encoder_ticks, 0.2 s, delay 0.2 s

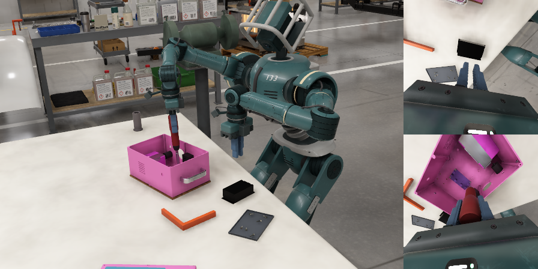R joints 116 24 -108 90 -65 82 85, 474 -79 203, -2 4 -100, -42 -91 -3, 34. L joints 93 52 -81 122 -82 98 -9, 372 188 167, 0 0 -100, -98 -19 1, 12. Torso joints 298. Base. Camera 1201 1392 833, -46 -80 -38, -86 51 -5
3369,2322,817,3069,1314,2982,3011,34,3109,2641,1124,3434,1117,3168,1950,12,298,0,0,2048

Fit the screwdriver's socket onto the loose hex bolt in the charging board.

3366,2322,816,3070,1312,2979,3011,0,3109,2642,1124,3435,1116,3167,1950,12,299,0,0,2048
